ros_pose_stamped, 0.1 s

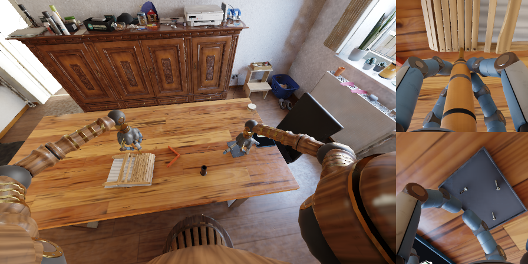R 628 -432 34, 0 -1 -100, 99 16 0, 9, tips 0 -14 163, 146 0 158, 0 14 163, -145 0 159. L 674 335 179, 0 -1 -100, -64 77 -1, 22, tips 0 24 178, 23 -9 178, -6 -18 176, -17 7 175. Base. Camera 112 -11 990, 61 -9 -79, -14 -99 0
right_pose: {position: {x: 0.6277, y: -0.4319, z: 0.0338}, orientation: {x: 0.649, y: 0.761, z: -0.007, w: 0.004}}
right_gripper: {position: 0.0091}
right_thumb: {thumb_x: 0.0000, thumb_y: -0.0143, thumb_z: 0.1627}
right_index: {index_x: 0.1457, index_y: 0.0000, index_z: 0.1575}
right_middle: {middle_x: 0.0003, middle_y: 0.0144, middle_z: 0.1629}
right_ring: {ring_x: -0.1446, ring_y: -0.0001, ring_z: 0.1589}
left_pose: {position: {x: 0.6742, y: 0.3354, z: 0.1788}, orientation: {x: -0.337, y: 0.941, z: -0.003, w: 0.001}}
left_gripper: {position: 0.0216}
left_thumb: {thumb_x: 0.0000, thumb_y: 0.0235, thumb_z: 0.1783}
left_index: {index_x: 0.0233, index_y: -0.0094, index_z: 0.1775}
left_middle: {middle_x: -0.0064, middle_y: -0.0176, middle_z: 0.1763}
left_ring: {ring_x: -0.0174, ring_y: 0.0069, ring_z: 0.1753}
base: {forward: 0.0000, left: 0.0000, turn_left: 0.000}

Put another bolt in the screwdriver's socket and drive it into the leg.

right_pose: {position: {x: 0.6275, y: -0.4320, z: 0.0340}, orientation: {x: 0.649, y: 0.761, z: -0.006, w: 0.004}}
right_gripper: {position: 0.0094}
right_thumb: {thumb_x: 0.0000, thumb_y: -0.0144, thumb_z: 0.1629}
right_index: {index_x: 0.1459, index_y: 0.0000, index_z: 0.1574}
right_middle: {middle_x: 0.0003, middle_y: 0.0148, middle_z: 0.1633}
right_ring: {ring_x: -0.1465, ring_y: -0.0002, ring_z: 0.1576}
left_pose: {position: {x: 0.6777, y: 0.3371, z: 0.1809}, orientation: {x: -0.337, y: 0.941, z: -0.003, w: 0.001}}
left_gripper: {position: 0.0069}
left_thumb: {thumb_x: 0.0020, thumb_y: 0.0095, thumb_z: 0.1710}
left_index: {index_x: 0.0025, index_y: 0.0054, index_z: 0.1656}
left_middle: {middle_x: -0.0025, middle_y: -0.0154, middle_z: 0.1753}
left_ring: {ring_x: -0.0131, ring_y: 0.0076, ring_z: 0.1731}
base: {forward: 0.0000, left: -0.0001, turn_left: 0.000}
